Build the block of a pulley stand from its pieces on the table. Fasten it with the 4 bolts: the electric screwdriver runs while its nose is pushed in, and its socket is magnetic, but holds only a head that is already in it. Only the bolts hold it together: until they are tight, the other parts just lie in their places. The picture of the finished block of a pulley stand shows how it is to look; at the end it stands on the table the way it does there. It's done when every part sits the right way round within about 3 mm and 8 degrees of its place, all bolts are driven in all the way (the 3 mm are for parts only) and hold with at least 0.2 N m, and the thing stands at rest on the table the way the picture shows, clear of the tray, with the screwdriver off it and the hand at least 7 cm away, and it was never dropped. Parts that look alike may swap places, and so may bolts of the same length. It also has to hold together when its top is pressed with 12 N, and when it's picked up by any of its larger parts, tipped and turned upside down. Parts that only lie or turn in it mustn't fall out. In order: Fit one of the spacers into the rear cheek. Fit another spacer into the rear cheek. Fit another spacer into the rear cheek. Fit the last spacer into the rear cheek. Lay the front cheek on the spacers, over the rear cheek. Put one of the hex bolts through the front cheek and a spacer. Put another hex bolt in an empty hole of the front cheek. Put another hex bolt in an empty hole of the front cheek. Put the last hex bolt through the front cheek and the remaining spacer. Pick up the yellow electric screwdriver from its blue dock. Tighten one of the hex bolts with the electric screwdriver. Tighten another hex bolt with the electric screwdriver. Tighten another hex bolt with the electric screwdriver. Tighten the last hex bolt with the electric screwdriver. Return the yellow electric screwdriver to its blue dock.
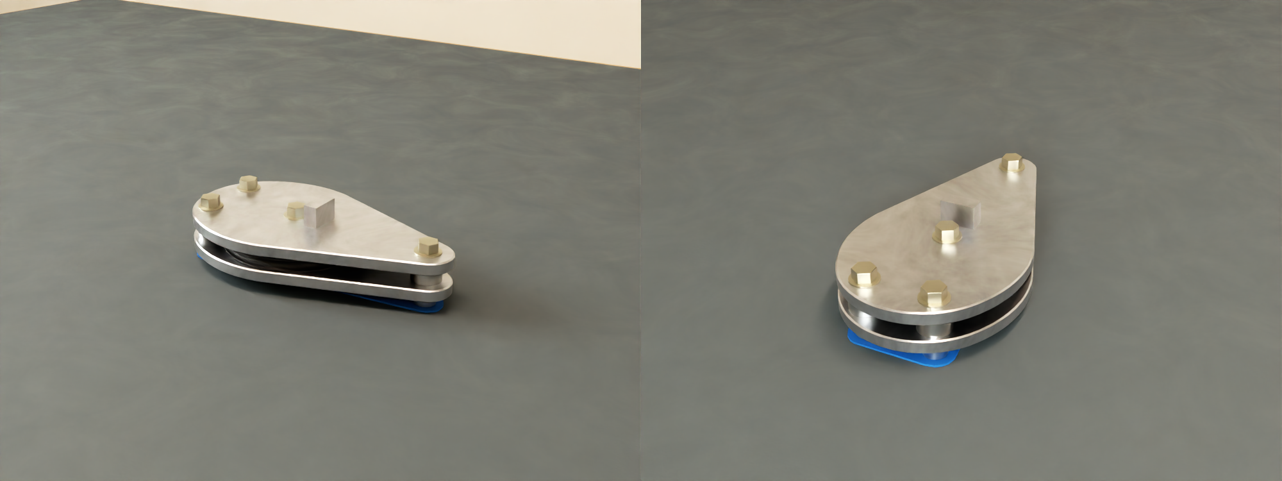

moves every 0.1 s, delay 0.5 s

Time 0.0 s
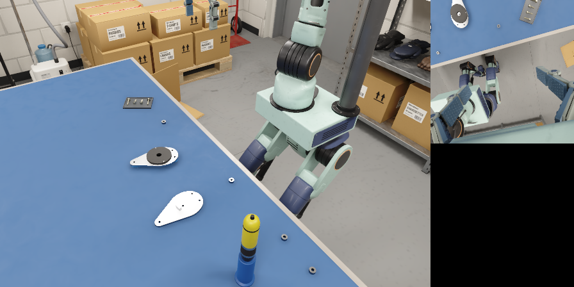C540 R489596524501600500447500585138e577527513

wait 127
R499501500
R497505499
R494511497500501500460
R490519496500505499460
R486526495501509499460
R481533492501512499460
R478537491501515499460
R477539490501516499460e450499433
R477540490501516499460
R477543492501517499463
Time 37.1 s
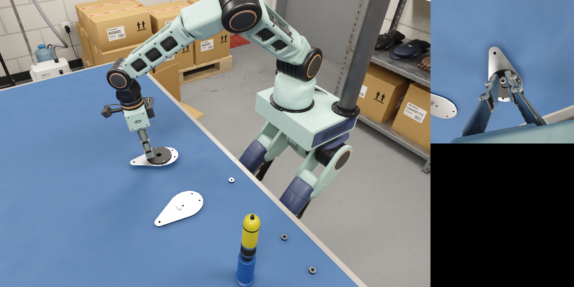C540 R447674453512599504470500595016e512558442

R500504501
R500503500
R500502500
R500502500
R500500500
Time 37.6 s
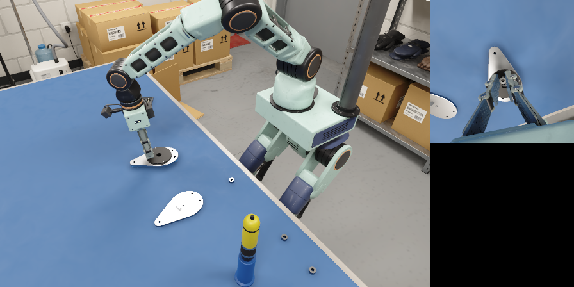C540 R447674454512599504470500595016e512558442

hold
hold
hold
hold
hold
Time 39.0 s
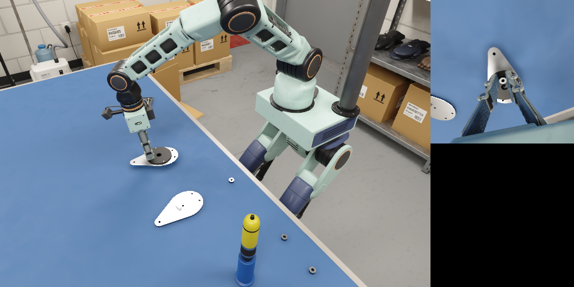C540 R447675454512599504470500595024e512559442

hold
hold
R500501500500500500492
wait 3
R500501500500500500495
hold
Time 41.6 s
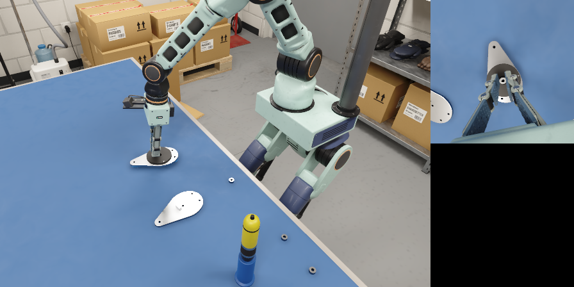C540 R453673455485599495470500595016e524544449

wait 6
R500501500
R500503500
R500505500
R500504500
R499503500
hold
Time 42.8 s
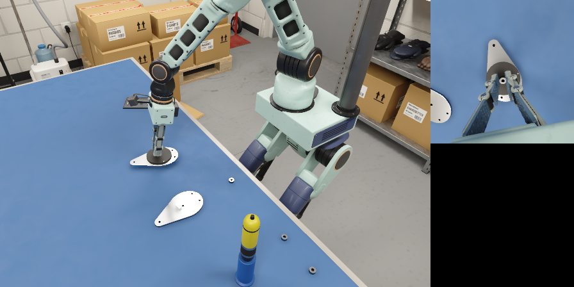C540 R454673455483598495470500595016e526542451

R500501500500499499500
R500501500501499498500
R500502500502500495500
R500502500502500493500
R499502500503500491500
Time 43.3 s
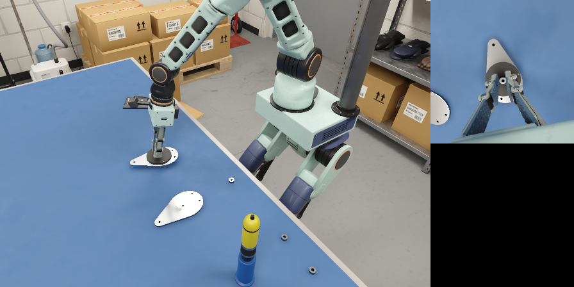C540 R454675455483598495470500595016e525542451

R498502500503500491500
R498502500503500493500
R498501500502500495500
hold
R499501500
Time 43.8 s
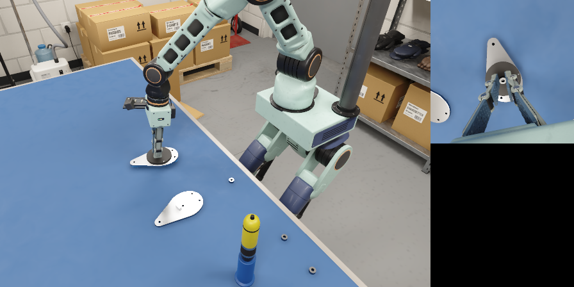C540 R454675455491599496469501595016e523545448

hold
R499501500501500500500
hold
hold
hold
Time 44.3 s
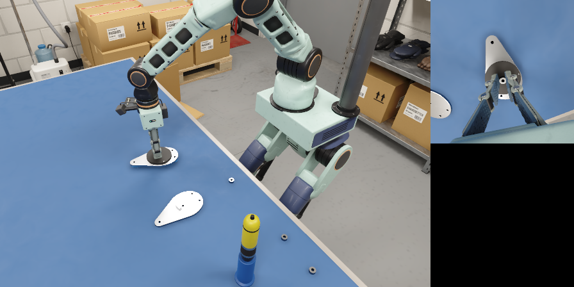C540 R453676455503600500470501595016e518550445

hold
R498501500
hold
R499501501
hold
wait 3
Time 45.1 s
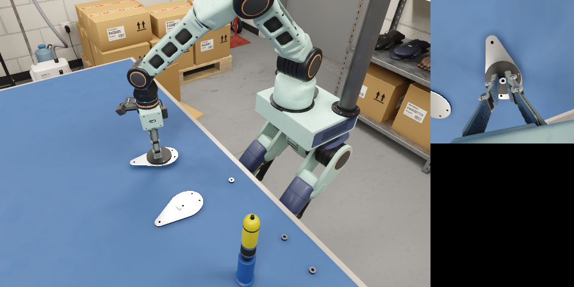C540 R453676455503600501470500595016e518551445

hold
hold
R498501500
hold
R499501500
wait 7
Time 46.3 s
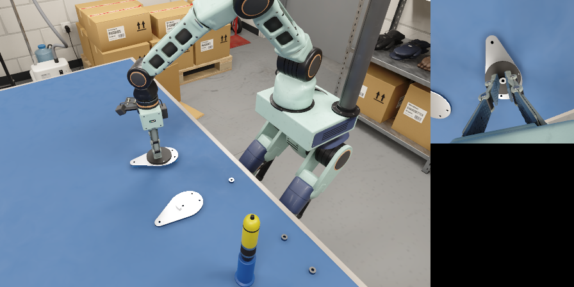C540 R453676455503600501470500595016e518551445

R497498500500500499500
R495495499501500497500
R490494497502500496500e493510493
R489497496502500495500
R489499496501500496500
R491500497501500497500
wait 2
R500500500
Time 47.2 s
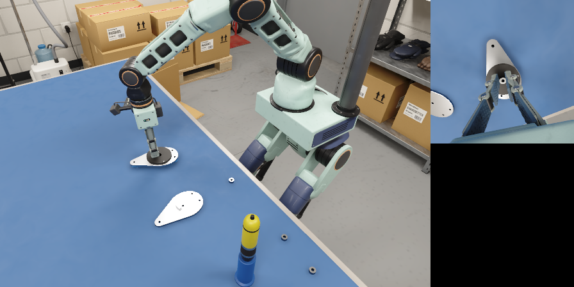C540 R450674454508600503470500595016e516553443

hold
hold
R500501500
R499502500
R499503500
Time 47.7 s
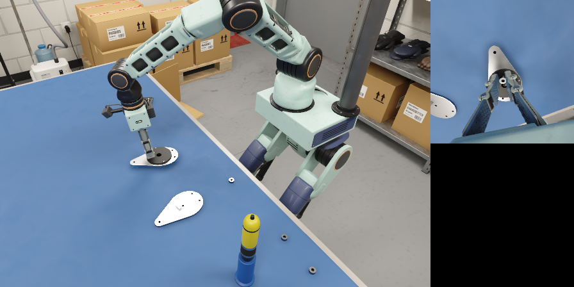C540 R447674454512599504470500595016e513557442

R499503500
R500503501
R500503501
R500502500
R500500500
hold
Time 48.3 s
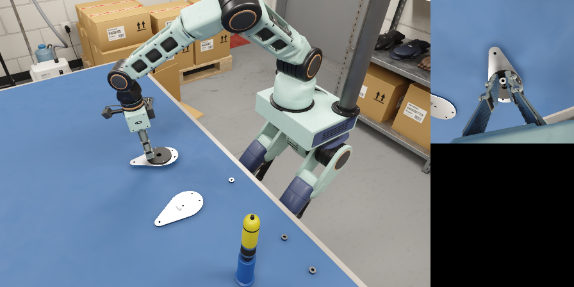C540 R447675453512599504470500595016e512558442

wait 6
R499501499500500499515
R499501499500500499504
hold
hold
hold
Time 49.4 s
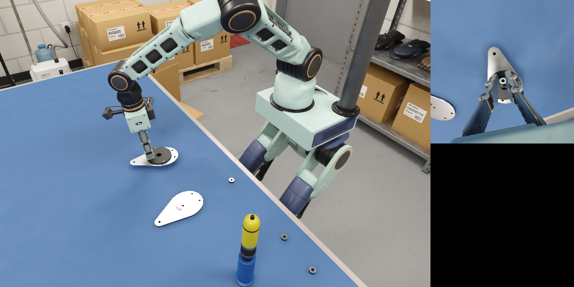C540 R447675454512599504470500595016e512558442

hold
hold
hold
hold
hold
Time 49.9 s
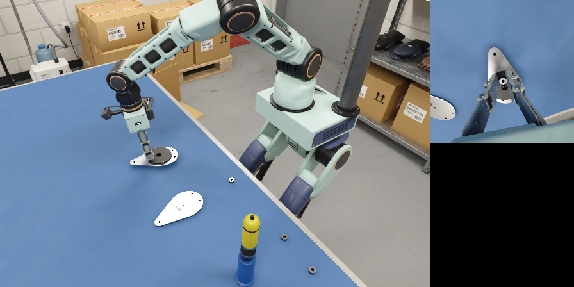C540 R447675454513599504470500595020e511559442

R501502500500500500492
hold
hold
hold
R500501501500500500495
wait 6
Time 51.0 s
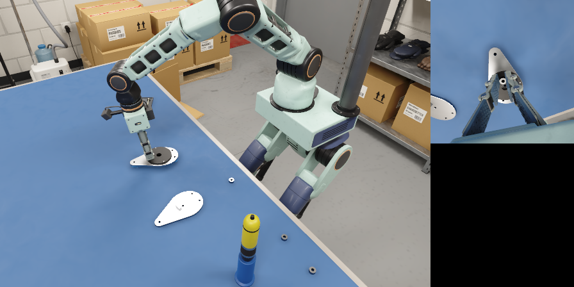C540 R447675453512599503470501595016e511558442

hold
R502499500499500503500
R504496501497500508500
R507494502496500513500
R512494504495500515500
R514496504495500514500
R512498504496500512500
R507500503497500508500
hold
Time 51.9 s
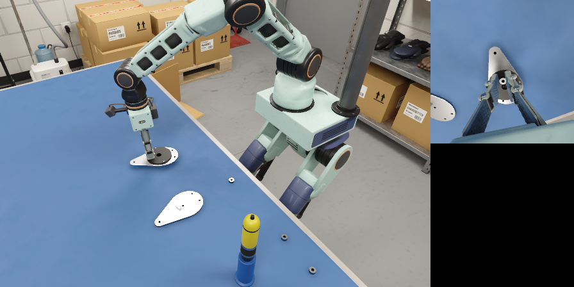C540 R448675454504600501470501595016e514555443

R500500501
hold
hold
hold
hold
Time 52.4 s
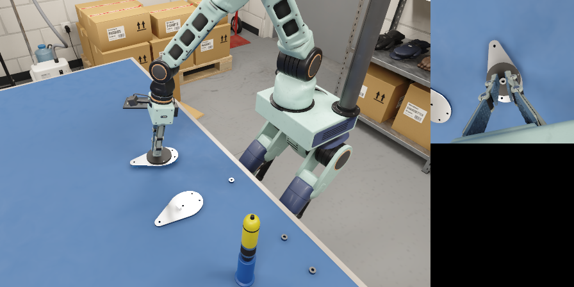C540 R454673456483598494469501595016e526541452

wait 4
R500501499
R500502499
R500503499
R500504500
R501504500
hold
R500501500
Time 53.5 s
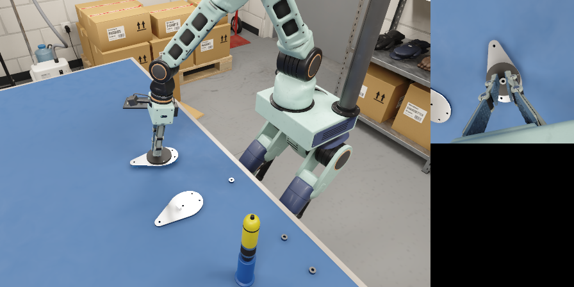C540 R454673455483598494469501595016e525541452

R500502500501500498500
R500502500502500496500
R499501499502500493500
R499501499503500492500
R499502499503500492500
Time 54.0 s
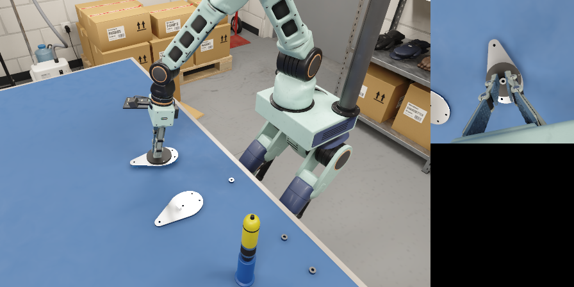C540 R454675455483598494469501595016e525542452

R499502499503500492500
R498502499502500493500
R499502500501500496500
R499502500
hold
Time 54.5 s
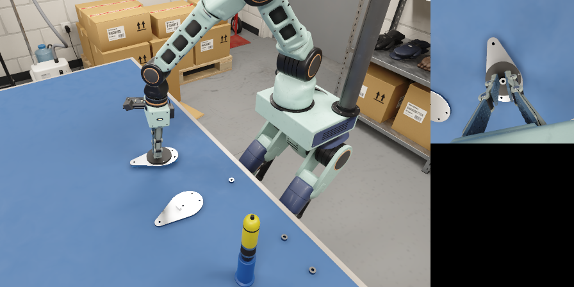C540 R453675455493600497470501595016e522546448

hold
hold
hold
hold
R498501500
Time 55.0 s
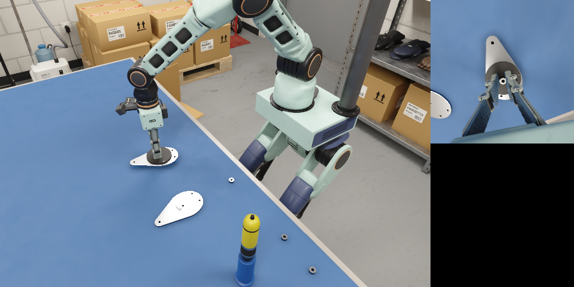C540 R453676455503600500470501595016e518550445

hold
R499501500
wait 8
R498501500
hold
hold
R499502500
hold
hold
hold
hold
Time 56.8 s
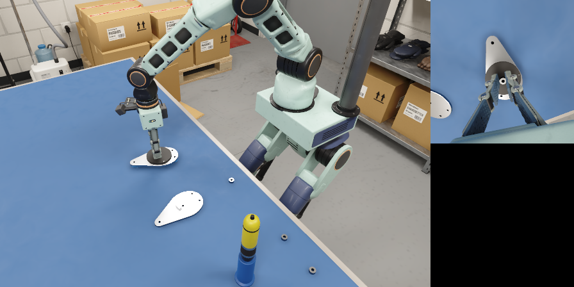C540 R453676455503600500469501595016e518550445

R498500500501500499500
R497496500501500498500
R493494498501501497500
R489495497502501496500e490513493
R488498496502500495500
R490500497501500496500
R494500499501500498500
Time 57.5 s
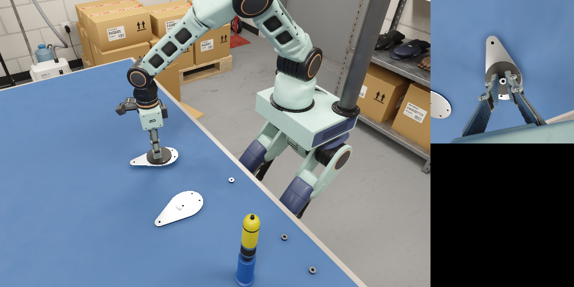C540 R453676455504600501469501595016e518551445

R497500499
hold
hold
hold
hold
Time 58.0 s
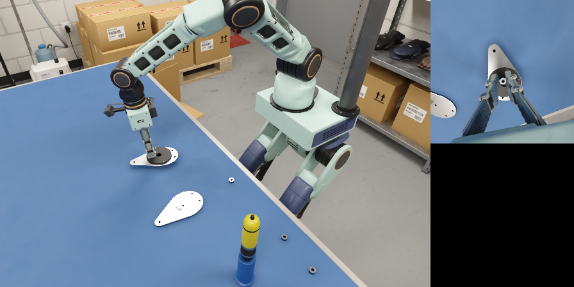C540 R448674454511599503470500595016e513556443

R500502500
R499503500
R499503500
R500503500
R501503500
R500503499
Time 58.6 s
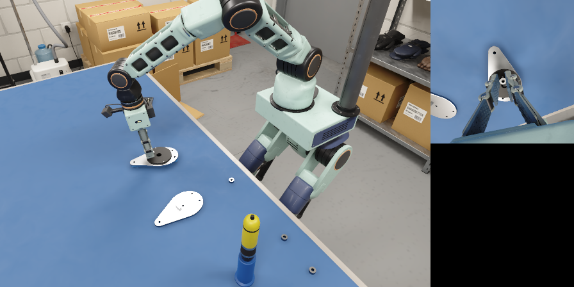C540 R447674454512599504470500595016e512557442

R500502499
R500500500
hold
hold
hold
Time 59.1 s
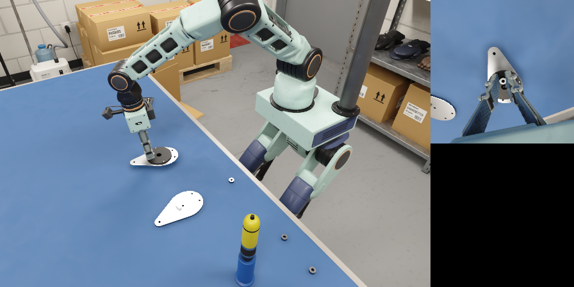C540 R447675454512599504470500595016e512558442

hold
hold
hold
R500501499
R500501499500500500514
R500502499500500500504
hold
R500502500
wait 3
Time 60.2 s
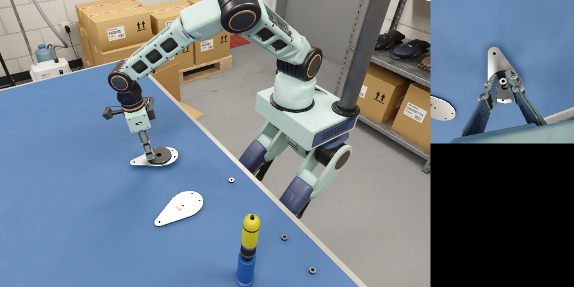C540 R447675454512599504470500595025e512558442

hold
hold
hold
hold
hold
hold
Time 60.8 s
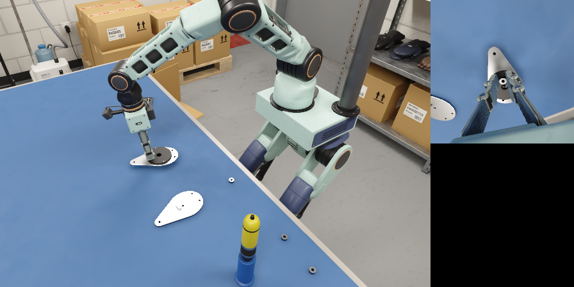C540 R447675454512599504470500595020e512558442

R500502500500500499492
hold
hold
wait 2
R500502500500500500495
hold
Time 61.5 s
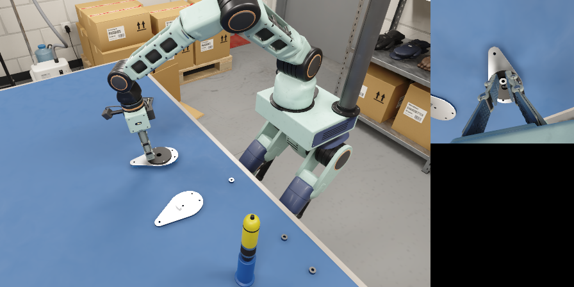C540 R447675453512599503470500595016e512558442

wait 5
R501500501499500503500
R503496501497500508500
R507494502496500512500
R512495503495500515500
R513497504495500514500
R512497504496500512500
R508497502498500508500
R504499501
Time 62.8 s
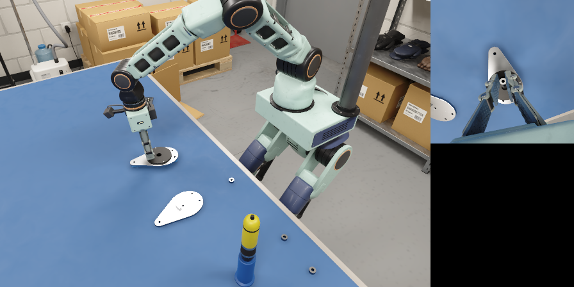C540 R447675454507600502470501595016e514555443

hold
hold
hold
hold
hold
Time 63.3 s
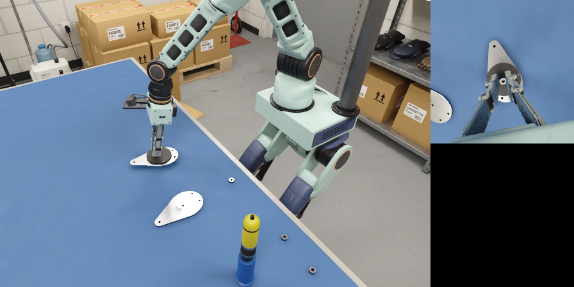C540 R454673455483598494470500595016e526541451

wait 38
R500501500
R501503500
R501504500
R500503500
R500503500
hold
R501502500
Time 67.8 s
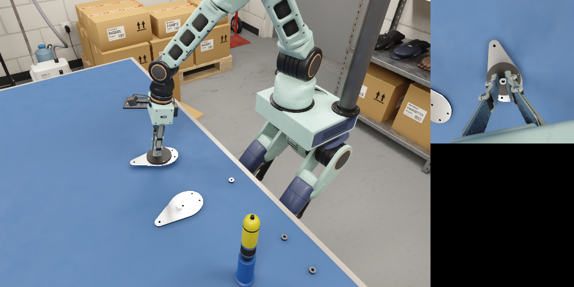C540 R454673455483598495470500595016e526542451

R501501501500500498500
R500501500501500495500
R499501500502500492500
R499501499503500492500
R499501499503500492500
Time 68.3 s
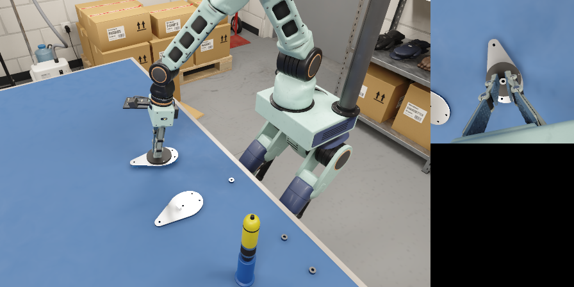C540 R454675455484598495470500595016e525542451

R499501500503500493500
R499501500502500494500
R500501500501500497500
R500501500501500499500
hold
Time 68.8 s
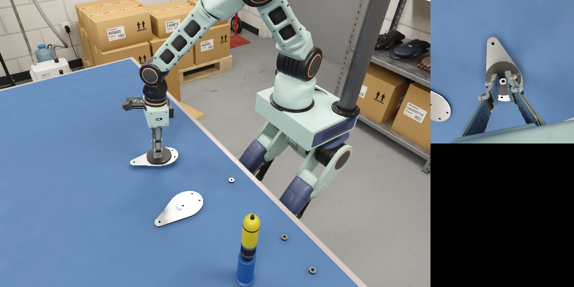C540 R453675455494600497470501595016e522546448

hold
hold
R500500501500500500514
R500500501500500500507
hold
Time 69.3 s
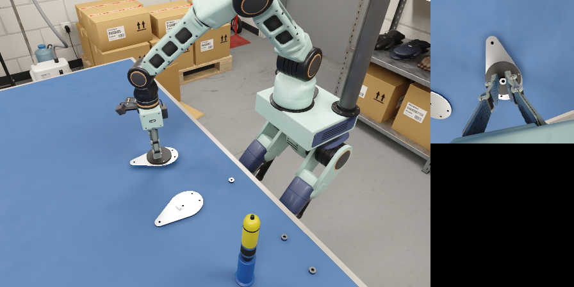C540 R453676455503600500470500595016e518550445

R500501499
hold
hold
hold
hold
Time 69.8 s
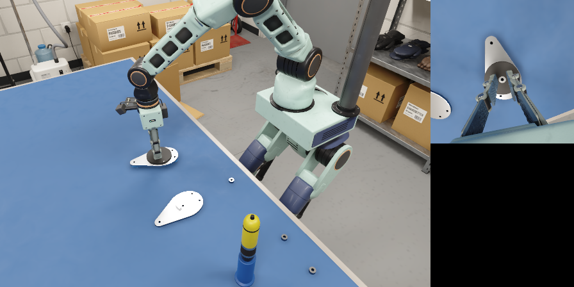C540 R453676455503600501470500595022e518550445

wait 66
R500500500
R500495500
R501489499500499500505
R505482498500497500500e511491501
R512479496500494500500
R524482491500491500497
R536489486500488500500
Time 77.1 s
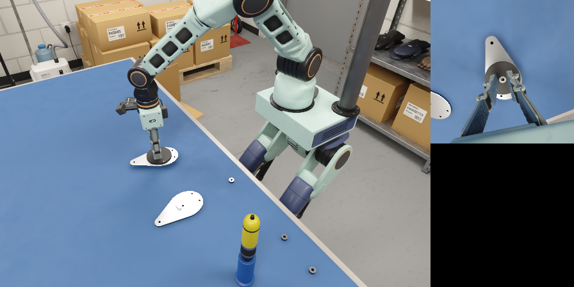C540 R453675455503600501470500595023e518550445

R543495483500487500500
R545498482500486500500
R546500481500486500500
R547500480500486500500
R547500479500486500500e528489509
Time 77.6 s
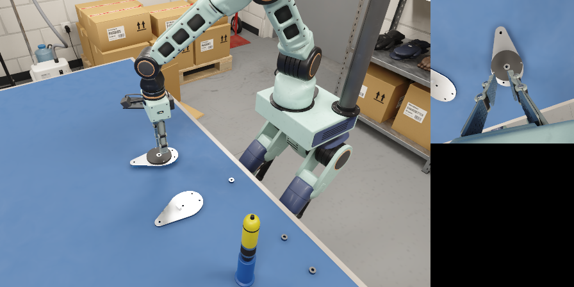C540 R461666452502600501460500592024e526544447

R547500479499486499500
R546501480500486499500
R543501481500487500500
R538506482499488500500
R532512486499490499500
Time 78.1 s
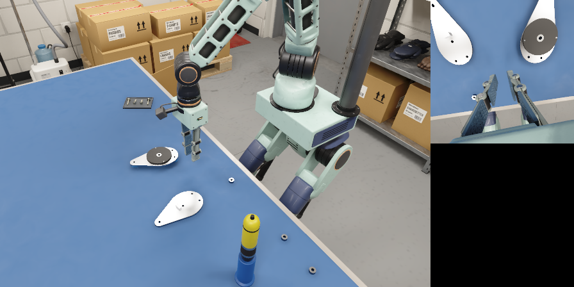C540 R485666441501600501437500578025e543534452

R521518491500492499500
R511520495500493499500
R504517499
R501513501
R500507501
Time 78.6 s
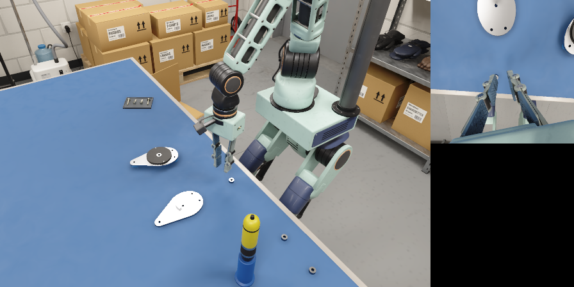C540 R508668430500600500420500560025e555529457

hold
hold
hold
hold
hold
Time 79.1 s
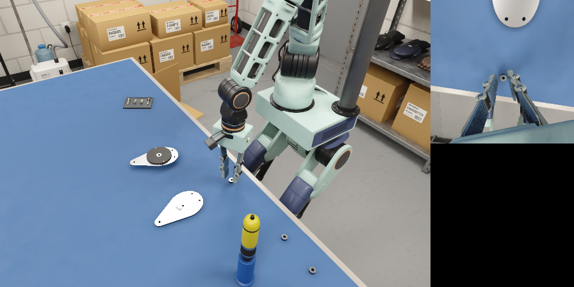C540 R512676429501600501416500554025e553532451

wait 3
R500502500
R500504500
R500506500500499500500
R501506500
R500506501
R500506501
R500505500
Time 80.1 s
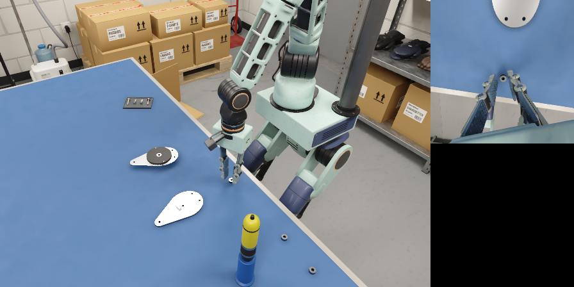C540 R512677429501600500416501554025e552532451

R500503500
R500502500
R500502500
R501502500
R500502500
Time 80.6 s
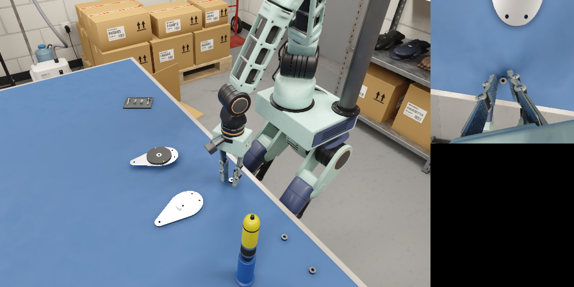C540 R512680429501600500415501553025e550534448

R500500500
hold
hold
hold
hold
hold
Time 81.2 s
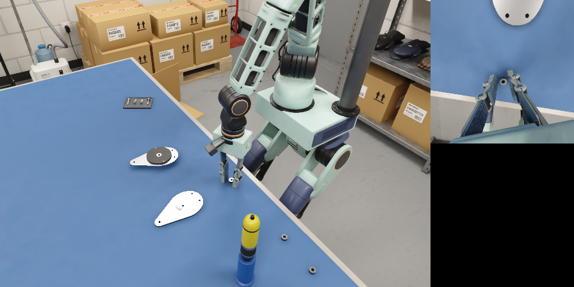C540 R512681429501600500415501553025e550535447

hold
hold
R500501500500500500487
hold
hold
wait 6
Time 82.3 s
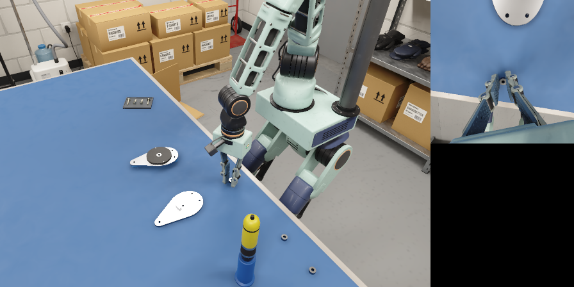C540 R512681429501600500415501553016e549535447

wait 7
R500499500
R500493500
R499485500
R498476500500502500500
R492471501500504500500
R477472505500505500500
R462477508501505500500
R452488511501505500500
R449498513500506500500
R447502513500506501500
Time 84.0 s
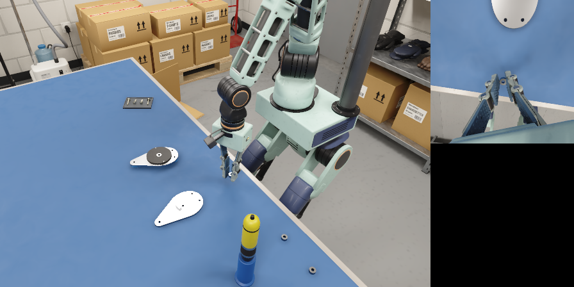C540 R511674429501600500416501555016e553532452

R446501513500506501500
R447499512500506501500e472516485
R447499511500506501500
R448499510500506501500
R447500511500506501500
